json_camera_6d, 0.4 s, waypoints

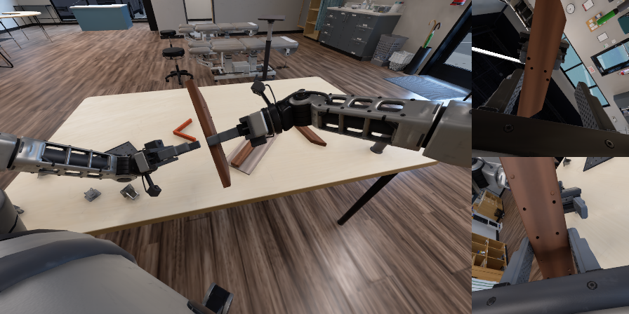R -48 -42 405, -93 30 18, 14 -16 98, 45. L -118 -27 436, 94 -30 -18, 14 -15 98, 67. Base. Head 25 45. Camera 509, 0 -71 -71
{"right": {"position": [-0.048, -0.042, 0.405], "rotation": [-0.326, -0.939, -0.109, 0.139, -0.162, 0.977], "gripper": 0.045}, "left": {"position": [-0.118, -0.027, 0.436], "rotation": [0.320, 0.942, 0.102, 0.142, -0.154, 0.978], "gripper": 0.067}, "base": [0.000, 0.000, 0.000], "head": [0.435, 0.786]}

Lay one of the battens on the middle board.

{"right": {"position": [-0.065, -0.040, 0.404], "rotation": [-0.350, -0.929, -0.120, 0.101, -0.165, 0.981], "gripper": 0.034}, "left": {"position": [-0.137, -0.023, 0.432], "rotation": [0.345, 0.932, 0.113, 0.105, -0.158, 0.982], "gripper": 0.067}, "base": [0.091, 0.010, 0.227], "head": [0.420, 0.787]}
